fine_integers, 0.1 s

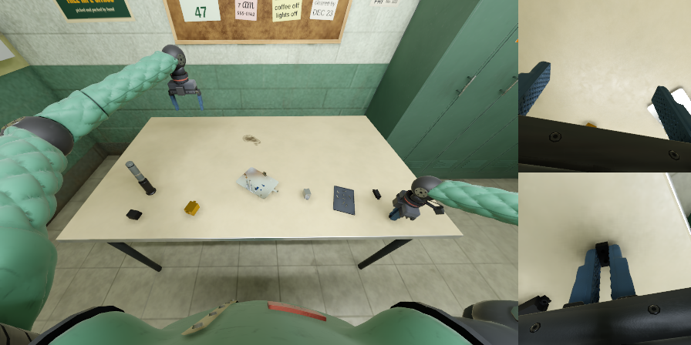R 510 -609 15, 0 1 -100, -93 36 0, 12. L 949 328 310, 0 0 -100, 0 -100 0, 110. Base. Head -1 47. Camera 142 -4 720, 67 -1 -74, -1 -100 0
51042,-60877,1540,-17687,25889,73,1173,94929,32843,30977,-31398,-3,60,11000,0,0,0,-113,8249

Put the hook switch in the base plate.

51037,-60853,1755,-17687,25888,72,0,94947,32836,30959,-31400,4,44,11000,-8,-14,-2,-120,8253
